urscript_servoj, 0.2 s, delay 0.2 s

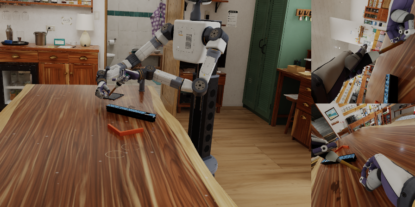R joints 36 32 -41 60 115 -47 -16, 624 -149 46, -18 83 -52, 97 23 2, 0, tips 17 42 105, 19 53 108, 7 45 62, -10 43 56, -22 42 51. L joints 29 8 -53 94 -39 -49 25, 640 -27 149, 79 23 -56, -56 63 -54, 0, tips 67 -95 78, 21 -31 80, 5 -26 65, -12 -25 57, -27 -27 51. Torso joints 702. Base. Camera 1687 1488 574, -64 -72 -28, -76 65 5
servoj([0.6209, 0.5664, -0.7176, 1.0536, 2.0063, -0.8277, -0.2791]) # right
rq_move(255) # right
set_thumb([0.017, 0.042, 0.105]) # right
set_index([0.019, 0.053, 0.108]) # right
set_middle([0.007, 0.045, 0.062]) # right
set_ring([-0.010, 0.043, 0.056]) # right
set_little([-0.022, 0.042, 0.051]) # right
servoj([0.5050, 0.1469, -0.9306, 1.6346, -0.6754, -0.8517, 0.4417]) # left
rq_move(255) # left
set_thumb([0.067, -0.095, 0.078]) # left
set_index([0.021, -0.031, 0.080]) # left
set_middle([0.005, -0.026, 0.065]) # left
set_ring([-0.012, -0.025, 0.057]) # left
set_little([-0.027, -0.027, 0.051]) # left
set_torso([0.702])
set_base([0.000, 0.000, 0.0000])

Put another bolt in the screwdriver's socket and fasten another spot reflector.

servoj([0.8079, 0.4804, -0.8147, 0.7840, 1.9850, -1.1268, -0.2669]) # right
set_thumb([0.019, 0.044, 0.104]) # right
set_index([0.019, 0.050, 0.106]) # right
set_middle([0.006, 0.045, 0.065]) # right
set_ring([-0.010, 0.042, 0.058]) # right
set_little([-0.021, 0.041, 0.053]) # right
servoj([0.5084, 0.2289, -0.9570, 1.6051, -0.8411, -0.5858, 0.5731]) # left
set_thumb([0.065, -0.095, 0.080]) # left
set_index([0.022, -0.031, 0.076]) # left
set_middle([0.005, -0.030, 0.061]) # left
set_ring([-0.012, -0.028, 0.053]) # left
set_little([-0.026, -0.027, 0.051]) # left
set_base([0.000, 0.000, -0.0006])
